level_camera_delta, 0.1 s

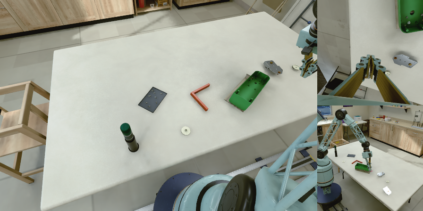R 706 503 521, 46 89 2, -36 17 92, 1. Base. Head 2 57. Camera 664, 0 84 55, 100 0 0

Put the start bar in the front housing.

R482497505490473494499 B500500500
